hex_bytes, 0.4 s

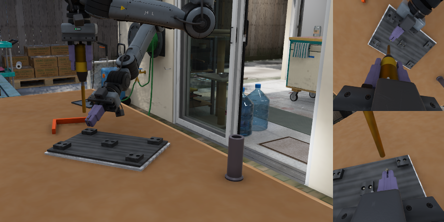R -240 319 1067, -34 49 -80, -92 1 39, 2. L -250 138 1033, 0 100 -1, 100 0 3, 35. Base. Camera 400, 0 26 97, 100 -1 0

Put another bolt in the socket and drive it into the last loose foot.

82B7FC7CC7FF872801FFF85399C8037F87FD9DCBA2800800800
